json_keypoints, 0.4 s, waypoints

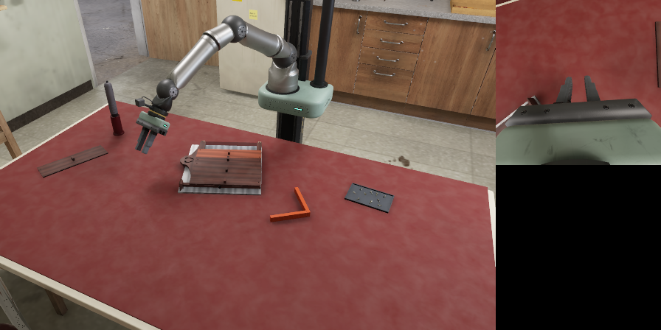R 818 -243 886, 64 -15 -75, -23 -97 0, 24. Base. Camera 1683 549 1616, -74 -33 -58, -41 91 0
{"arm": {"points": [740.7, -225.0, 976.6, 822.7, -222.2, 886.3, 812.5, -264.7, 886.3]}, "base": [0.0, 0.0, 0.000]}

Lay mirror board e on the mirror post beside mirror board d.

{"arm": {"points": [740.8, -224.7, 976.6, 822.8, -221.9, 886.4, 812.6, -264.4, 886.4]}, "base": [0.0, -52.9, 0.000]}
